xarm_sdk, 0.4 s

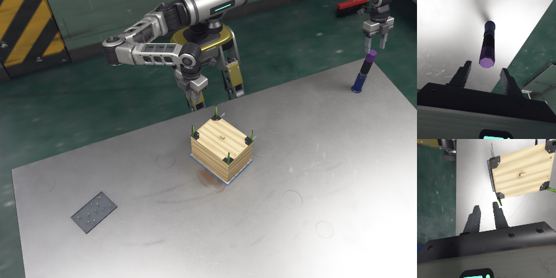R 399 -311 1054, 0 -1 -100, 96 27 0, 26. L 532 476 1013, 30 -4 -95, 14 99 0, 62. Base. Camera 1235 -743 2148, -49 29 -82, 52 85 -1
right.set_servo_cartesian([399.0, -310.8, 1054.1, -179.9, 0.3, 105.8])
right.set_gripper_position(202)
left.set_servo_cartesian([531.8, 475.8, 1012.9, 179.7, 17.7, 171.9])
left.set_gripper_position(479)
base.move(0.0, 0.0, 0.0)

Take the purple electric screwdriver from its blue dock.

right.set_servo_cartesian([399.2, -310.7, 1054.0, -179.8, 0.4, 105.8])
left.set_servo_cartesian([538.4, 473.7, 969.0, 179.7, 17.6, 174.3])
